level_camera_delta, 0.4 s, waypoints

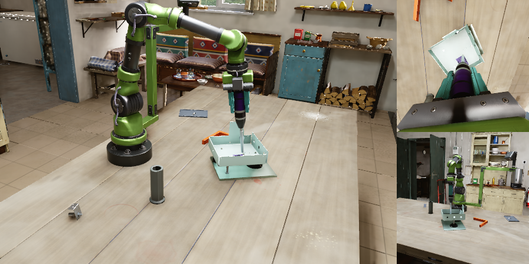R 152 360 1006, 15 99 1, 98 -15 -14, 37. Camera 1361, 2 41 91, 100 -4 0

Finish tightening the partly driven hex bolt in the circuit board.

R502506501500500500463
